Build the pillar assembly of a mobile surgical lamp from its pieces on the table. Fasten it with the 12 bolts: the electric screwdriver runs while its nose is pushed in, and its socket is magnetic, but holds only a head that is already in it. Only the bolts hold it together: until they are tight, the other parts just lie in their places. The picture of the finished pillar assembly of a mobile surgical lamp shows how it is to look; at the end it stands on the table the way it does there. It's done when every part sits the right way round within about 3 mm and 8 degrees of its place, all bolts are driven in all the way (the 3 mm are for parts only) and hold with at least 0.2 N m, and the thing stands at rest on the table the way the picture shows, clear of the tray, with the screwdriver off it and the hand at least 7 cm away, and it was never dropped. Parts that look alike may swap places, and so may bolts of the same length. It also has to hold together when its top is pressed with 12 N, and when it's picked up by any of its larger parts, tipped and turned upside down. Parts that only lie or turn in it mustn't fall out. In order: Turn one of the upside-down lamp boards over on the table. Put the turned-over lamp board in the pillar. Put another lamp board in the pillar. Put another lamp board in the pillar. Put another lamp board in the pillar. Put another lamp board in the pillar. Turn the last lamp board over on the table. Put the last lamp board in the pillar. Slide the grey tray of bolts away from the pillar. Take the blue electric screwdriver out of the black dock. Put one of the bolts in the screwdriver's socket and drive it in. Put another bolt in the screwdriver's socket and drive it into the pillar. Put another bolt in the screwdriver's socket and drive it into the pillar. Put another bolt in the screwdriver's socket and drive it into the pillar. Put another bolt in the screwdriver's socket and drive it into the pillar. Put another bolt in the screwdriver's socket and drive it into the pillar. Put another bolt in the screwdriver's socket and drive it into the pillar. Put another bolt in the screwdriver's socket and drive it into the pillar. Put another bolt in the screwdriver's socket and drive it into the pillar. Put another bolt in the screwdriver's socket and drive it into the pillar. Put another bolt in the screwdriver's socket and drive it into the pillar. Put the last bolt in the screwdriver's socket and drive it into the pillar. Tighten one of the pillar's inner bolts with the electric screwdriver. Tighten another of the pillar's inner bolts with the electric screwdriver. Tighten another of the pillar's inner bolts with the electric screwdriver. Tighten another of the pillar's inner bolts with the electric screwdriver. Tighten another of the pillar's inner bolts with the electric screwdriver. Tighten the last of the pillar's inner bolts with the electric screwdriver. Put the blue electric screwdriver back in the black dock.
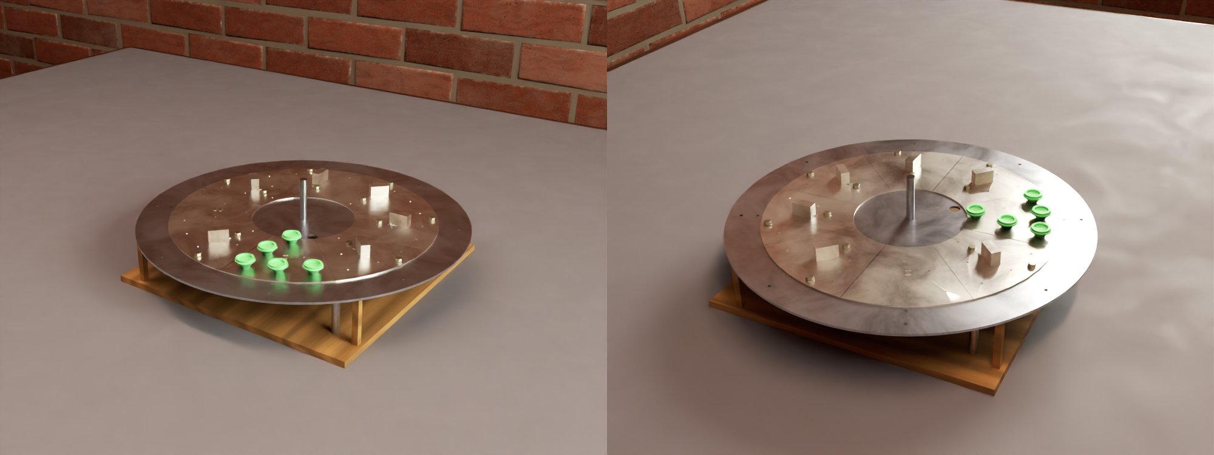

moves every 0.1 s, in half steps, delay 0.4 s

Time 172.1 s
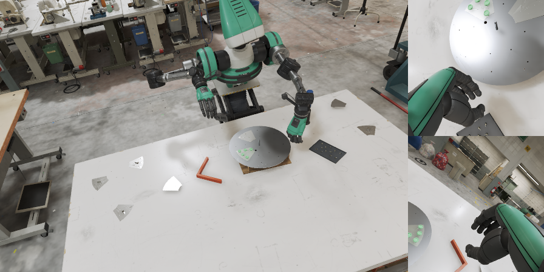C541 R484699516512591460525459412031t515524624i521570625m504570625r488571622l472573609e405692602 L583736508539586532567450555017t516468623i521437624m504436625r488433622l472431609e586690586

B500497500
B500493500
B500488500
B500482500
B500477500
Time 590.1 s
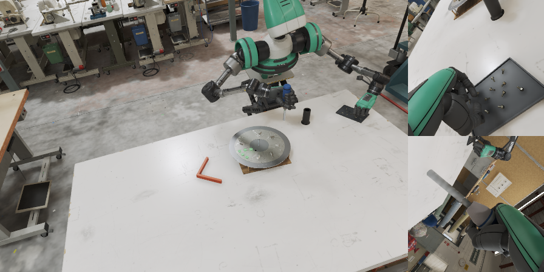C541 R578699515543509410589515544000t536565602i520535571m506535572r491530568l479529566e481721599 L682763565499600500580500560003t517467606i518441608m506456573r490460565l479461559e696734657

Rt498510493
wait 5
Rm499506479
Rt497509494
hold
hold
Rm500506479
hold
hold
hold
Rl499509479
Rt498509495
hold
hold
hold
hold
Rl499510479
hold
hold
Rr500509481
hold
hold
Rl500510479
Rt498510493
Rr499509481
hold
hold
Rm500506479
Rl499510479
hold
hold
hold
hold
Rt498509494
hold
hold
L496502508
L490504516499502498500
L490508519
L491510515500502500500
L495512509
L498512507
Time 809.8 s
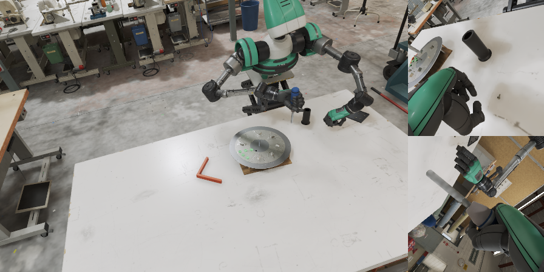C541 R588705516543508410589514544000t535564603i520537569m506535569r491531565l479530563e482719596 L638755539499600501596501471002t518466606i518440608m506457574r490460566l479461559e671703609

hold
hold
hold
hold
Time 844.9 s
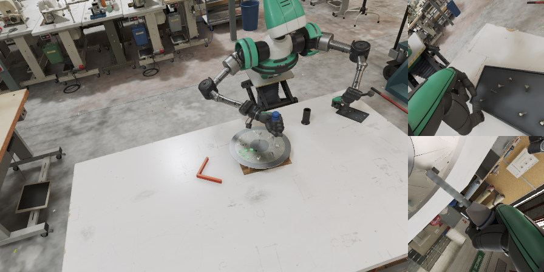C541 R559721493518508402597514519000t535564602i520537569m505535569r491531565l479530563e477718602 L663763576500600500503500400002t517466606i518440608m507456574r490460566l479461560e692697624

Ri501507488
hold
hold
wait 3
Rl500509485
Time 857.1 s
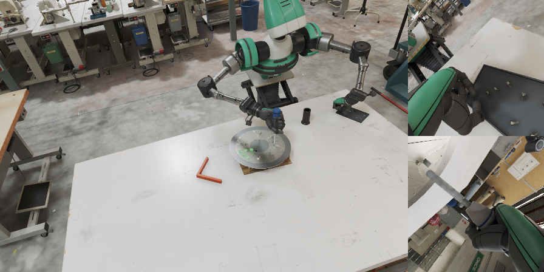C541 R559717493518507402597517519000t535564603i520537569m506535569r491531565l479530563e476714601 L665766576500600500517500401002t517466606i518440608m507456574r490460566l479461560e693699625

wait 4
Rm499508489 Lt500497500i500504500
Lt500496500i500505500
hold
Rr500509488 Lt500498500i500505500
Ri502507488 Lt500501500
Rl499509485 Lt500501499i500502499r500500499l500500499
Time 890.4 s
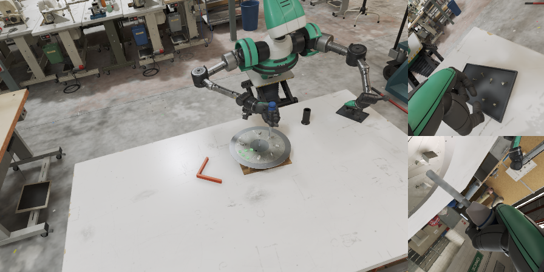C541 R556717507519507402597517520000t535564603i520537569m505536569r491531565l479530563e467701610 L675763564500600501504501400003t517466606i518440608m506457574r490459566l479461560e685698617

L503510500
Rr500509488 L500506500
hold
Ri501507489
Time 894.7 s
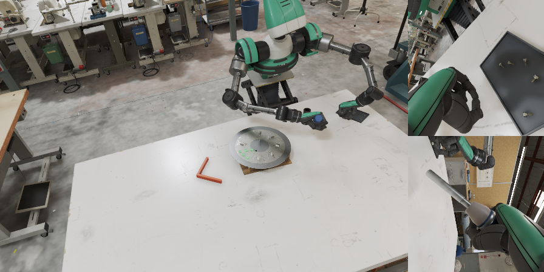C541 R618733505558554439582461542000t535564603i520537569m505536569r491532565l479530563e511727582 L659763559479595478567497425000t518460606i519448608m507455563r490457556l478458551e694702628

R565534529509498495500 L466500497485462510500
R556530524507498496500 L469500497486464509500
R542528525506498498500 L472500497488468507500
R529526528503498500500r499509488 L475504498489474506500
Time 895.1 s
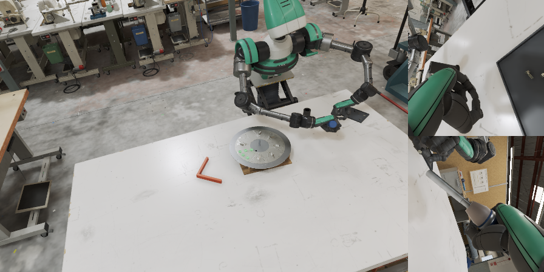C541 R636743510565558451576449541000t535564603i520537569m505536569r491532565l479530563e527731581 L652762557482591463587497450000t518460606i519448608m507455563r490457556l478458551e701703637

R515522527 L483508498494482505500
R508516525i501507488 L492514499495490504500
R503508516 L497512500
L498504501
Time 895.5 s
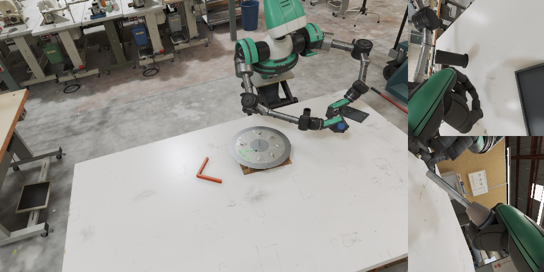C541 R648750516568558455574445539000t535564603i520537569m505536569r490532565l479530563e537734583 L646763556488586451596499474000t518460606i519448608m507455563r490457556l478458551e705704645

L498496501
L498498501e502492499
hold
Li501506496
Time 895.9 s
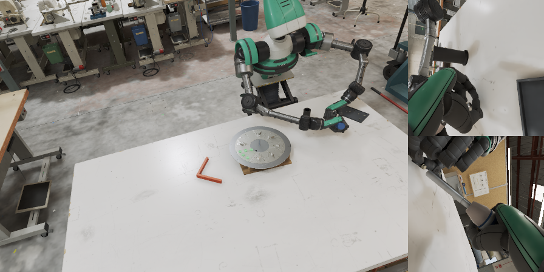C541 R649753520568558455574445540000t535564603i520537569m505536569r491532565l479530563e537737585 L644765556489585448598500480000t518460606i519448608m507455563r490457556l478458551e705706647

Rm500508489r500509488
Lt500495498
Ri502507489 L501502502
L501506502
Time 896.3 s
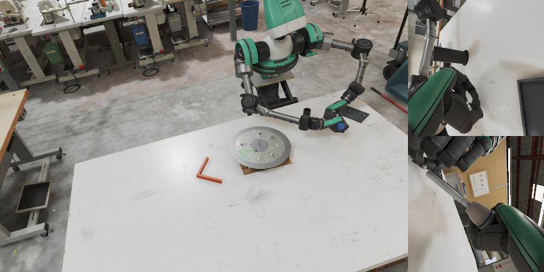C541 R649753520568558455574445540000t535564603i520537569m505536569r491532565l479530563e537737585 L644765556489585448598500480000t518460606i519448608m507455563r490457556l478458551e705705647

Rr499509488
L500502500
L498502501
hold
Ri501507489
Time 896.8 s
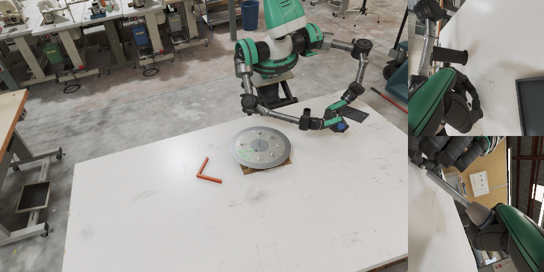C541 R649753520568558455574445540000t535564603i520537569m506536569r491532565l479530563e537737585 L644766556489585448598500480000t518460606i519448608m507455563r490457556l478458551e705705647

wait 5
Ri500507488
hold
hold
Rr498509488
hold
hold
hold
hold
Ri501507489
Rr499509488
hold
hold
hold
Rl499509485
Rr500509487
hold
hold
hold
Rl500509485
Ri502507489
R501500504
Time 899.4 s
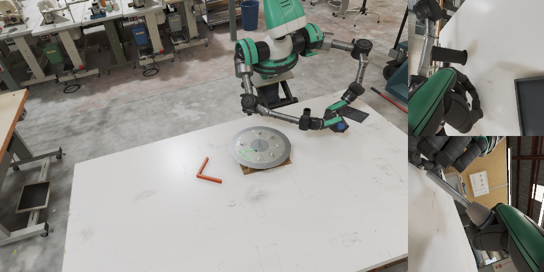C541 R649753520568558455574445540000t535564603i520537569m506536569r491531565l479530563e537737585 L644766556489585448598500480000t518460606i519448608m507455563r490457556l478458551e705705647

R501504507r499509488
R501504507
R499502506
hold
R500500503i501507489
R501500504
R499502506
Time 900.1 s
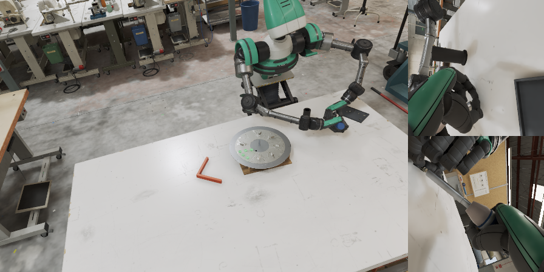C541 R650754521568558455574445540000t535564603i520537569m506536569r491532565l479530563e536738585 L644766556489585448598500480000t518460606i519448608m507455563r490457556l478458551e705705647

R499502506
R501504507e497498500
R502504509i500507488r498509488
R502504509 L500502500
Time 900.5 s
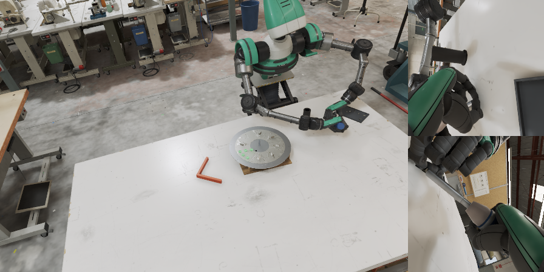C541 R650755522568558455574445540000t535564603i520537569m506536569r491531565l479530563e536738586 L644766556489585448598500480000t518460606i519448608m507455563r490457556l478458551e705705647

R505506509
R505506509r499509488
R505504509
R504504507m500508490
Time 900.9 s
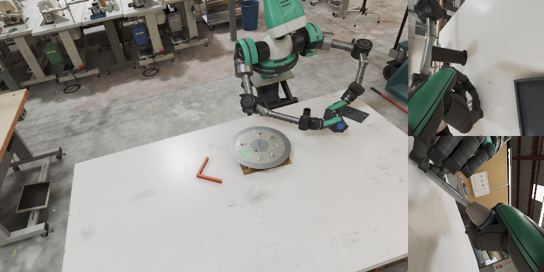C541 R650755523568559455574445540000t535564603i520537569m505536569r491531565l479530563e536738586 L644766556489585448598500480000t518460606i519448607m507455563r490457556l478458551e705705647

R502504506 Lt498496498
R499502506i501507489 Lt498498500i501504498m500500501r500500501l501501501
R498500501 Lm500500502r500501502l501501502
R500498497 Lm500500503r500501502
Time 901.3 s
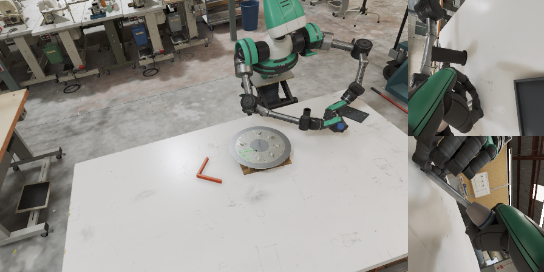C541 R650756523568559456573445540000t535564603i520537569m505536569r491531565l479530563e536738586 L644766556489585448598500480000t518460606i519448607m507455563r490457556l478458551e705705647

R500496497 Lr500501502l500500502
R499494496r500509488
R498494494l499509485 L500504500m500500501
R498494494 Lt499498499
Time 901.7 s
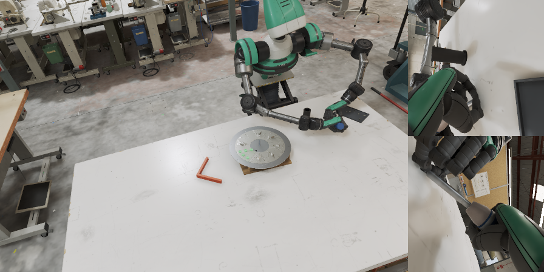C541 R650756523568559456574445540000t535564603i520537569m505536569r491531565l479530563e536738586 L644766556489585448598501480000t519460606i519448607m507456564r490458557l479459552e705705647

Li500505497
Ri502507489 Lt501496498i501506497m500500499r500499499l500500499
Rr499509488l500509485 Li501505497m500500498
Lt502497498i501504498m500500499
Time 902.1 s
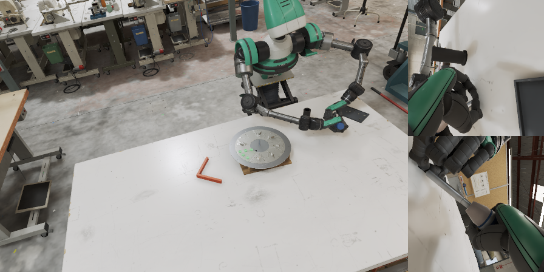C541 R650755522568558455574445540000t535564603i520537569m505536569r491532565l479530563e536738586 L644766556489585448598501480000t516460606i520448607m507456566r490459559l478459554e705705647

Ll501500500
Ri501507489 Lm500500501r500500501
Li500503499l501501501
Lm500500501
Lt501496498
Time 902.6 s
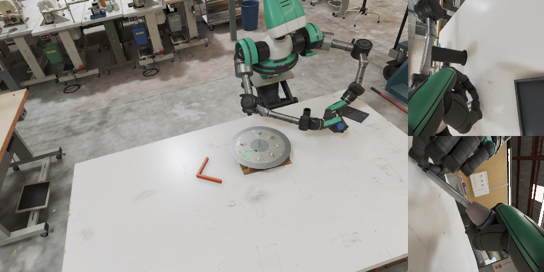C541 R650755522568558455574445540000t535564603i520537569m506536569r491532565l479530563e536738586 L644766556489585448598500480000t516461607i520449607m507456565r490458558l478459553e705705647

Lt501497499i500502499
Lt500499500i500501500
Lt500501500i500499500
Lt500502500
Ri500507489 Lt500503500i500498500
Lt500503500i499497500
Lt500505500i499495500
Rr498509488 Lt500506501i499494501
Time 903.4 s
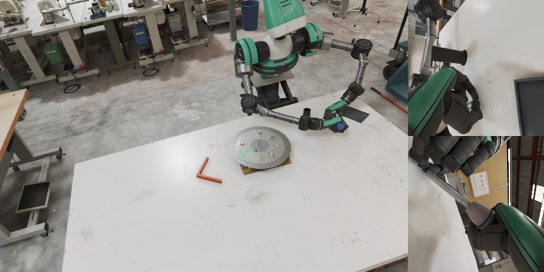C541 R650755522568558455574445540000t535564603i520537569m506536569r491532565l479530563e536738586 L644766556489585448598500480000t516462606i519448607m507456566r490458559l479460554e705705647

Lt501505501i499495501
hold
Lt501502501i500497501
Ri501507489r499509488 Lt502500501i500497502m500501508r500502507l500501506
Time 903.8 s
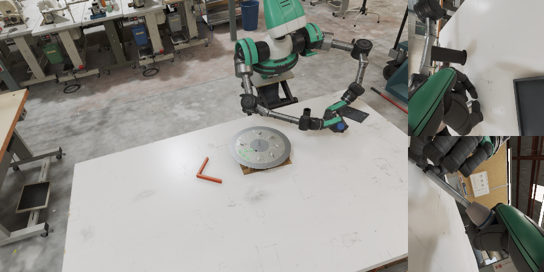C541 R650755522568558455574445540000t535564603i520537569m505536569r491531565l479530563e536738586 L644766556489585448598500480001t516466606i519444606m507456566r490458559l479460554e705705647

Lt502498499i500501500m500501507r500502506l500501505
Re505506506 Lt502496498i500504499m500500502r500501502l500500501
Re514516514 Lt501494497i500505498m500500497r500500497l500500497
Re518520519
R500496500e520516517 Lt500502502i499496502m499500502r500500502l500500502
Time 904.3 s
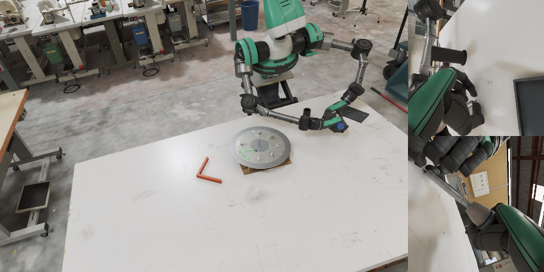C541 R650755522568558455574445540000t535564603i520537569m505536569r490531565l479530563e536738586 L644766556489585448598500480004t516468606i519442606m507456569r490459561l479460555e705705647

R497486487 Li499494503m499500505r499499503
R490476472498502501500 Li499493504m500500503r499499503
R468462467495504504500r500509488 Lt500502502i499495503m500500502r500500502l500500502
R445454471492504506500 L500500500500498500500
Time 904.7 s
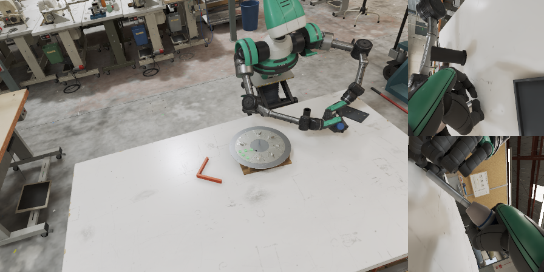C541 R650755522568558455574445540000t535564603i520537569m505536569r491531565l479530563e539741588 L644766556489585448598500480000t518463604i519445605m507457570r490460562l479461556e705705647

R430448475488506507500e447496492 L504488502503492500500i499496503
R424444477487506506500m500508489 L509476505504484502500
R421444480485506507500 L519476507507466502500i499500500
R419446484485508510500i502507489 L530488511511448504500i500502499
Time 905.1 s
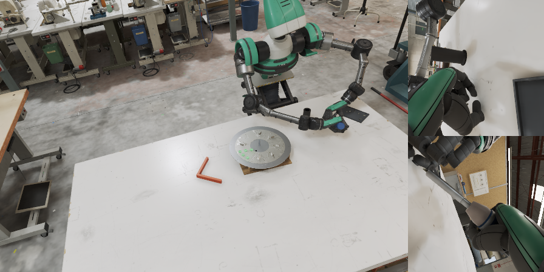C541 R647751517567558453575446540000t535564603i520537569m505536569r491531565l479530563e539740587 L644766556489585448598501480001t518465606i519441607m506457574r490459565l479461559e705705647

R417452491482510510500 L536496515514438507500i501503498
R414456496481510511500r499509488 L538496515514436507500
R410464501479510512500i501507489 L538498515514434507500t500499499
R407468507476512512500 L538498515515432509500
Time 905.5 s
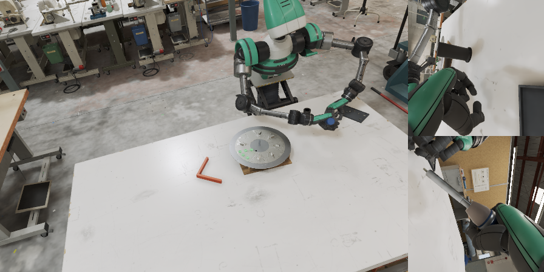C541 R628738511561556443579456542000t535564603i520537569m506536569r491532565l479530563e523738586 L648763557498587451600502499004t518466607i518438609m506457574r490460566l479461560e708702652

R408472511475512513500e413486530 L540498517513432510500
R408472511475512513500 L543498514513432510500
R410474510475512513500 L544500513512432511500e502494519
R410476507475512513500l499509485 L543500514509432514500
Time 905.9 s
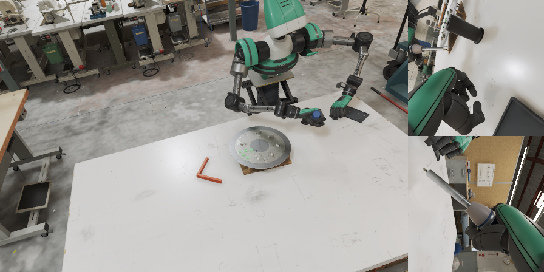C541 R612730510553551432585467541000t535564603i520537569m506536569r491531565l479530563e511736588 L656763560512591461591505540003t518466607i518440608m506457574r490460566l479461560e710699658

R407474507475514513500 L543498514506432513500
R405476508475514513500 L543500514506432513500
R407474510475514513500r498509489 L544498513504432515500
R407474510475514513500 L543498514503432516500
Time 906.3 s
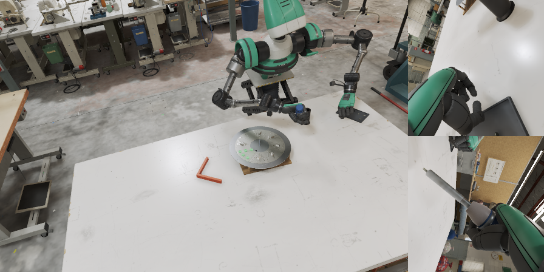C541 R592724512542540419591483538000t535564603i520537569m506536569r491532565l479530563e493733596 L665763563520596479561505579002t518465606i519440608m506457574r490460566l479461560e711698664

R410476510476512512500i500507489 L541498515503434516500
R414480509478510511500e446446560 L543498514501438514500
R420488504479510509500r499509488l500509485e473498559 L543500514501442514500
R425500500484510508500 L540500514500444516500
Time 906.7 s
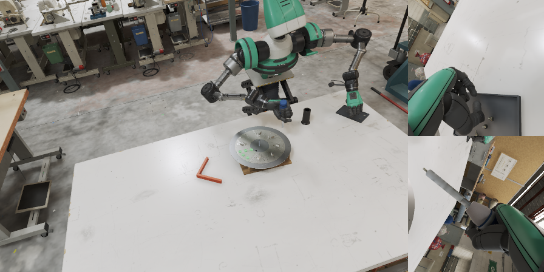C541 R571718513530526408595498531000t535564603i520537569m506536569r491532565l479530563e478725606 L674763567517598493514505599002t518465606i519440608m506457574r490460566l479461560e711698667

R439514496491508505500 L532498510499452511500
R464526494497504503500i501507489 L523498509501464507500e501494494
R482522494 L512500505501480504500
Rm499508490
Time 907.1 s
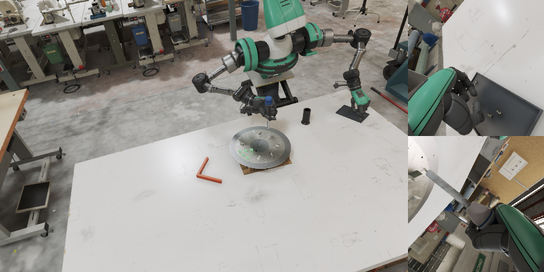C541 R551714515521510403597511522000t535564603i520537569m506536569r491532565l479530563e467720622 L684763570505600500463502593002t518465606i519440608m506457574r490460566l479461560e711699669

hold
L500498503500500500500
hold
L500498500
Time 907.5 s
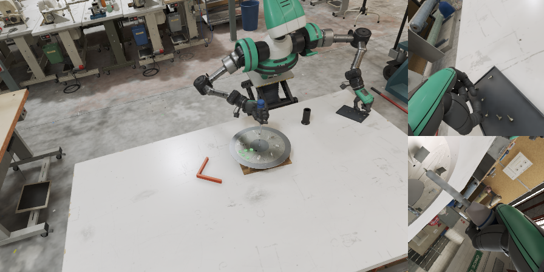C541 R545718514519507402597514520000t535564603i520537569m506536569r491532565l479530563e468724625 L688763572500600500443500582002t518465606i519440608m506457574r490460566l479461560e711698669

Rm500508490
hold
Rr500509488
hold
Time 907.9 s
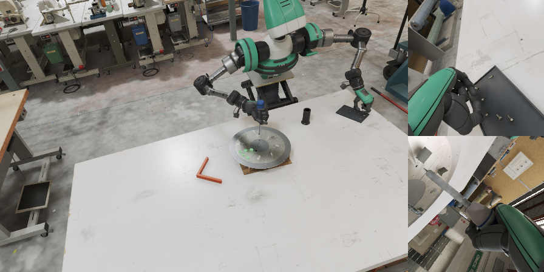C541 R545718514519507402597514519000t535564603i520537569m505536569r491532565l479530563e468724625 L688763572499600500443499582002t518465606i519440608m506457574r490460566l479461560e711698669

hold
hold
Rl499509485
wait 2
Rm500507489
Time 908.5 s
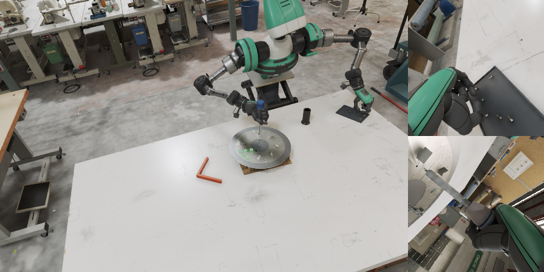C541 R545718514519507402597514519000t535564603i520537569m505536569r491532565l479530563e468724625 L688763572499600500443499582002t518465606i519440608m506457574r490460566l479461560e711698669

R499502498i502507489r499509487
R497508497
R497508497l500509485
R497506500
R497502500i501507489
R496502501
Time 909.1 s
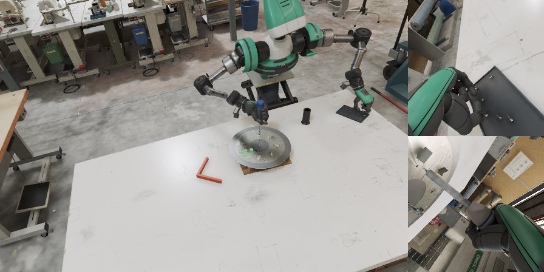C541 R544718514519507402597514519000t535564603i520537569m505536568r491532565l479530563e468725625 L688763572499600500443499582002t518465606i519440608m506457574r490460566l479461560e711698669

Rm500508490
R500500500
R502498499r498509488
R503498497
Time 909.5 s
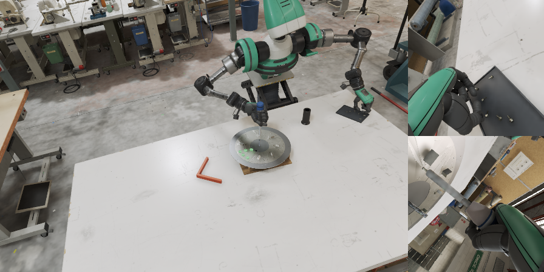C541 R544720514519507402597514519000t535564603i520537569m505536568r491532565l479530563e469726626 L688763572499600500443499582002t518465606i519440608m506457574r490460566l479461560e711698669

R501498502
hold
R498500504i500507489
hold
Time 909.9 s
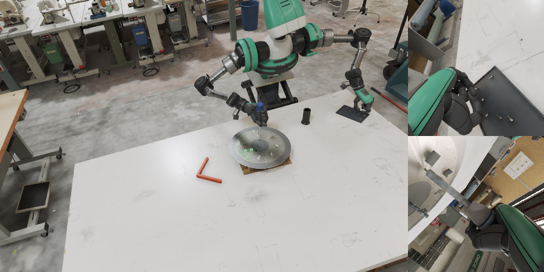C541 R544720513519507402597514519000t535564603i520537569m506536569r491532565l479530563e469726625 L688763572499600500443499582002t518465606i519440608m506457574r490460566l479461560e711698669

hold
R500498500r499509488
hold
hold
